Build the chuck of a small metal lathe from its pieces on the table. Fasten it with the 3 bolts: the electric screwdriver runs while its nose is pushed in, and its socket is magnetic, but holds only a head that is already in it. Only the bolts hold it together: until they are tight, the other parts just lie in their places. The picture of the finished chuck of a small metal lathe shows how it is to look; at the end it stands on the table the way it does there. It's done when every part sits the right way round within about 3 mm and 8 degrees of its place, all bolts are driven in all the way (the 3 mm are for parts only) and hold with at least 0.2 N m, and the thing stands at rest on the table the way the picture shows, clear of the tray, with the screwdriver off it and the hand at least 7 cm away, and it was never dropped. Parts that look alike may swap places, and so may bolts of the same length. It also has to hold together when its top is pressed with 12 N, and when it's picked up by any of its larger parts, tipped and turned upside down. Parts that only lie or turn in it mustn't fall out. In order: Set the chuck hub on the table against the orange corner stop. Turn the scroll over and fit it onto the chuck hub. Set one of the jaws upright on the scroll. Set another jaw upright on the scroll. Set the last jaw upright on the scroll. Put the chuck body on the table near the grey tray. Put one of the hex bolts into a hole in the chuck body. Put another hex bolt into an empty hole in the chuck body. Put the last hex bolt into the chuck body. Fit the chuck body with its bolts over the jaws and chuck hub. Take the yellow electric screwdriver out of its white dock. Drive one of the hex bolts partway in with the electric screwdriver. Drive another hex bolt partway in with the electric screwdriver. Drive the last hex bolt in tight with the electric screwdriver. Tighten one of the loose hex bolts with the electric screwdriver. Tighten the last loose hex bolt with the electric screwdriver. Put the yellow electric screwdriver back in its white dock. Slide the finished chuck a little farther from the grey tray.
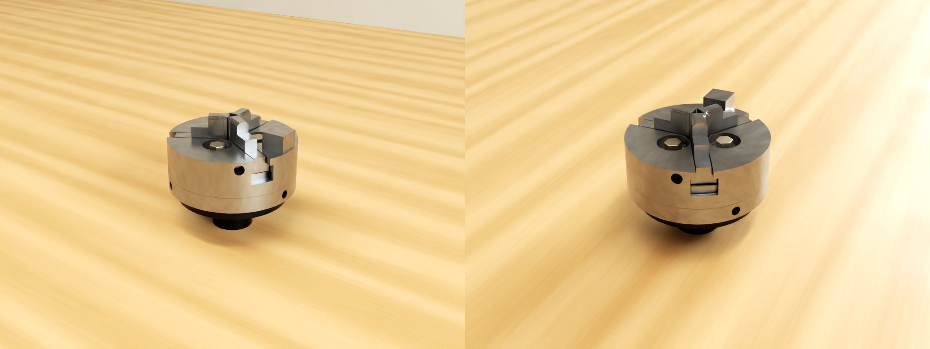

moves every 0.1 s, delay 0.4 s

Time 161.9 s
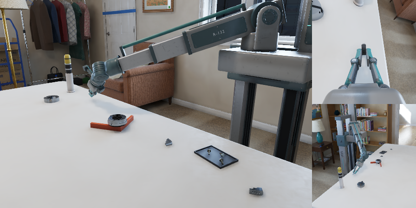C518 R414588571467563570564461566011e457543530

R498500501508494478500
R498500501508495478500
R498500500507495478500
R498500500506495478500
R499499500506495478500
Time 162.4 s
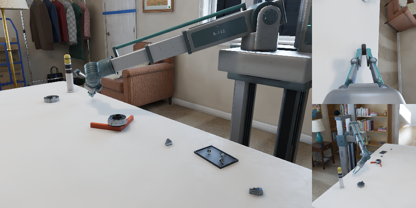C518 R414588571479563575545438564011e449544527

R499499500505495478500
R499499499505495478500
R498500499504495477500
R498499500504495477500
R498499500503495477500
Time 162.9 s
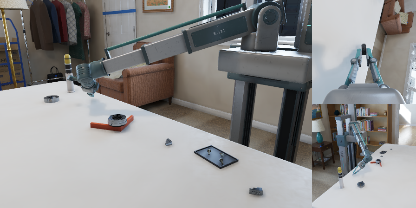C518 R414588572493560580517422560011e441546525

R498499500502495477500
R498499500502496477500
R498499500502496477500
R498500500501497477500
R499500500500497477500
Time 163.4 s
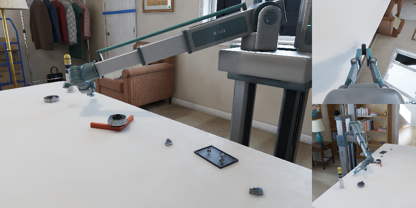C518 R413587571506556583486419556011e433548524

R499500500500497477500
R498499500499497476500
R498499500499497476500
R498499500498498476500
R499500500498498477500
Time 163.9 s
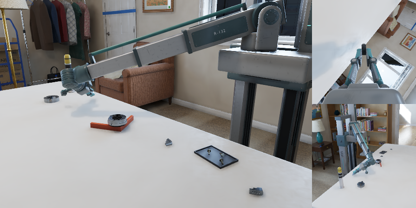C518 R413587571520551584457428554011e424551523

R499500500497498477500
R498500500497499477500
R498499500496499477500
R497499499495500477500
R498499499495500477500
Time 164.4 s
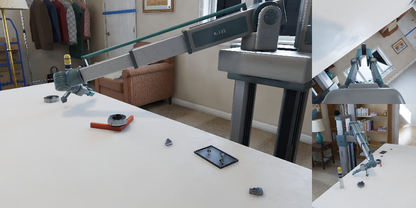C518 R412587571534543583431451554011e416554523

R498500500495500478500
R498501501495500480500
R498501501495500482500
R498503500495501484500
R499507500496501487500
